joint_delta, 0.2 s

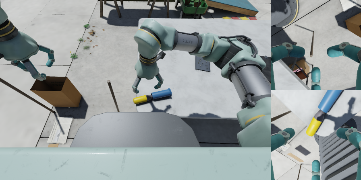R joints 77 20 -77 117 -144 129 34, 397 -43 926, -1 -1 -100, -97 -25 1, 87, tips 0 -52 147, 44 26 147, -44 26 146. L joints 106 69 -91 122 -120 122 101, 384 347 1030, 0 0 -100, 0 100 0, 44, tips 0 30 133, 26 -15 132, -26 -15 133. Torso joints 354. Base. Head 0 59. Camera 94 2 1373, 52 0 -85, 0 -100 0

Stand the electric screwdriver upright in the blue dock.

R456501471496466462508503t500499500i501501500m498501500 L500500500500500500500499t500500500i500500500m500500500 B500500500
